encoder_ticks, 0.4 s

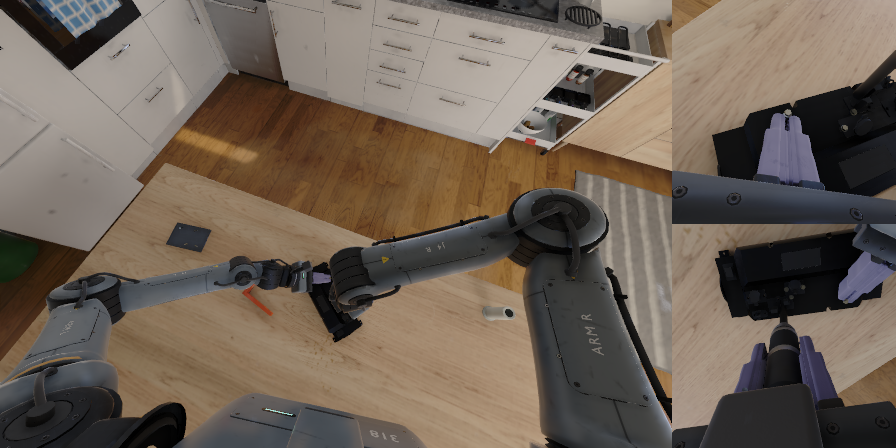R joints 86 8 -111 122 -73 -14 69, 263 -16 181, -1 0 -100, 72 69 0, 30. L joints 26 52 -79 107 -18 -6 -148, 325 66 56, 18 -74 -65, -97 -23 0, 2. Torso joints 663. Base. Head 10 68. Camera 216 10 851, 37 7 -93, 18 -98 0
3029,2135,782,3434,1219,1888,2834,30,2348,2639,1145,3263,1847,1985,367,2,663,0,0,2048,2163,2821

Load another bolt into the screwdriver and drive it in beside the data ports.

3025,2135,776,3432,1222,1877,2832,1,2348,2638,1144,3261,1847,1982,368,3,663,0,0,2048,2165,2821
